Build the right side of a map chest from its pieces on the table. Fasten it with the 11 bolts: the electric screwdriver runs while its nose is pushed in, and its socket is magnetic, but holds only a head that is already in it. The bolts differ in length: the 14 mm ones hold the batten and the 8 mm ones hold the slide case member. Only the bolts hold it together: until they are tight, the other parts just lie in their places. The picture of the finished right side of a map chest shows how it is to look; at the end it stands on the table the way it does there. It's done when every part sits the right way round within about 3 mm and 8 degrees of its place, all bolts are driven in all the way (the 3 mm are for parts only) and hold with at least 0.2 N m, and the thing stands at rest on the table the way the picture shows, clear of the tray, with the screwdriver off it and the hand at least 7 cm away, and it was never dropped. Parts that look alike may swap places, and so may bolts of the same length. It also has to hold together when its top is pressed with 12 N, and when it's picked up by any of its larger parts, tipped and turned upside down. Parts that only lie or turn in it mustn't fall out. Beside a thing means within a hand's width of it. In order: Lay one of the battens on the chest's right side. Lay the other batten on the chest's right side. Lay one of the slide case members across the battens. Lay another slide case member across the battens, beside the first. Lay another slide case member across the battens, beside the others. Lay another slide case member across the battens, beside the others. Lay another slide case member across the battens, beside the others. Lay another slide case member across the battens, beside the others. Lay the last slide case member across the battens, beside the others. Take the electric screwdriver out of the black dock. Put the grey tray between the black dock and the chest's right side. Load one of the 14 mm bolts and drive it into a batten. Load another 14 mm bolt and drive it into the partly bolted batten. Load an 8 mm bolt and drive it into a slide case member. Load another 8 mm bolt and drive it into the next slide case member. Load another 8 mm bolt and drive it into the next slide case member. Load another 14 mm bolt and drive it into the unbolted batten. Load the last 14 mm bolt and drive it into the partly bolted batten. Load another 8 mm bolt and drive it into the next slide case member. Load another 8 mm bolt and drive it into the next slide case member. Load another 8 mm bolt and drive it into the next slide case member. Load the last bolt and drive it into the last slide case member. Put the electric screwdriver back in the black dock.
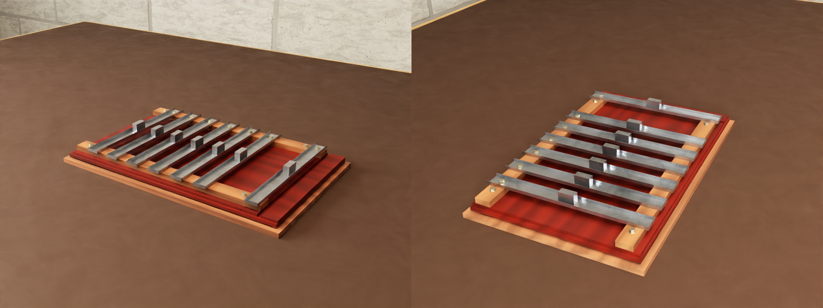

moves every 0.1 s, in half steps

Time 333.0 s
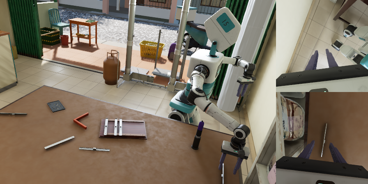C528 R647721461500600500406500535066e599637518 L744700654499600500404500473034e752646727

hold
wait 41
R500500500500500500492
R501506507
R503516519
R504524529500498500492
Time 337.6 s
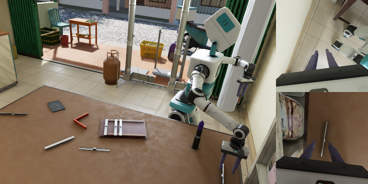C528 R648723464500600500406500535052e599638518 L744700654499600500404500473034e752646727

R506530534
R505534533500500500492
R504536526
R502532514500500500492
R502530506e512500495
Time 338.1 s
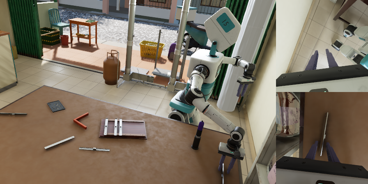C528 R649732471500600500406500534036e596638519 L744700654499600500404500473034e752646727

R501522502503500500494
hold
R499502498500500500500
hold
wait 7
R500502500500500500492
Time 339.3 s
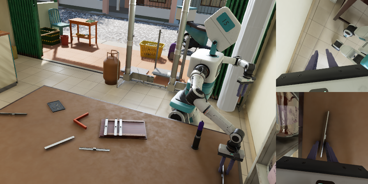C528 R649734471500600500406500534030e598638518 L744700654499600500404500473034e752646727

hold
hold
R500502500500500500492
hold
R500502500500500500494
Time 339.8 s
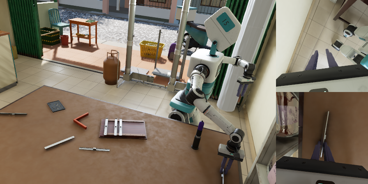C528 R649734471500600500406500534014e598638518 L744700654499600500404500473034e752646727

hold
R500502500500500500497
hold
R498502501
hold
R498502501500500500497
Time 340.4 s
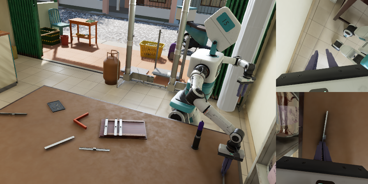C528 R649734471500600500406500534003e598638518 L744700654499600500404500473034e752646727

hold
hold
hold
hold
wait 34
R500492500 L500500497498500501500
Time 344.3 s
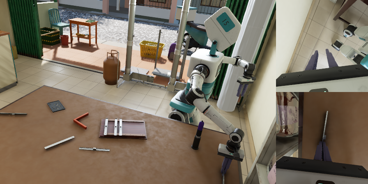C528 R649734471500600500406500534003e598638518 L744700654499600500404500473034e752646727

R500474500 L500498494498500504500
R501454502 L502494493497502505500
R501442504 L503494492495502507500
R507440520503508500500 L502496490497502508505
R518450551504522499500 L501496489497502508500
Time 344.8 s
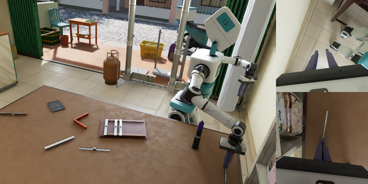C528 R649723472500600500406500535003e593636520 L744699653495600498404494474034e752646727

R529462576507534499500 L501494486494502508500
R537474592509540498500 L504494486495502510500
R543482598509536498500 L504494486495502510500
R544486600509522498500 L503492485494502511500
R544484597507500496500 L503492485492502512500
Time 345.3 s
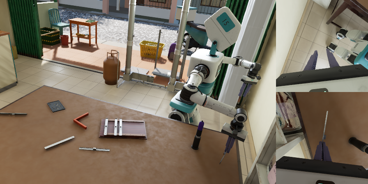C528 R660714497503600505422499562003e589634522 L745697648484599493404483477039e752646726

R547480597503476492500 L503492482492502512500
R545480591501456489500 L503492482492502512500
R540484579499440487500 L504490483494502511500
R538484568497432487500 L504490483494502511500
R536486559495430488500 L504490483492502512500
